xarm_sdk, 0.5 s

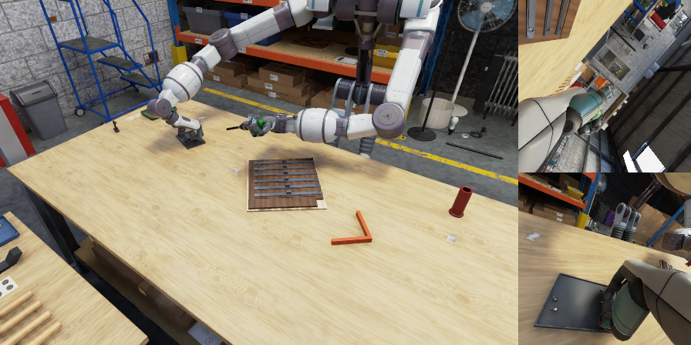R 542 -630 4, -5 -4 -100, -69 73 1, 0, tips 24 49 133, 28 65 135, 9 55 84. L 628 -253 295, 44 -26 86, -90 -6 43, 0, tips 86 -117 98, 31 -58 102, 7 -52 93. Base. Camera 1591 313 844, -70 -39 -60, -47 88 -3
right.set_servo_cartesian([541.9, -630.4, 4.0, 179.4, -3.6, -136.5])
right.set_gripper_position(0)
right.move_thumb(24.0, 49.0, 133.1)
right.move_index(27.9, 64.6, 135.0)
right.move_middle(8.7, 54.9, 83.5)
left.set_servo_cartesian([628.2, -252.7, 294.7, 26.7, -14.9, 86.7])
left.set_gripper_position(0)
left.move_thumb(85.5, -116.5, 97.9)
left.move_index(31.2, -58.1, 102.1)
left.move_middle(6.9, -52.2, 92.9)
base.move(0.0, 0.0, 0.0)

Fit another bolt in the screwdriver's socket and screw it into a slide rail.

right.set_servo_cartesian([542.5, -630.9, 14.0, 179.4, -3.6, -136.5])
right.move_thumb(24.0, 51.3, 132.4)
right.move_index(28.0, 63.0, 134.4)
right.move_middle(8.7, 54.9, 83.4)
left.set_servo_cartesian([628.2, -252.4, 296.1, 26.9, -14.7, 86.6])
left.move_thumb(82.6, -117.8, 98.4)
left.move_index(31.4, -58.5, 99.0)
left.move_middle(7.0, -52.6, 89.3)
base.move(-0.1, 0.0, 0.0)
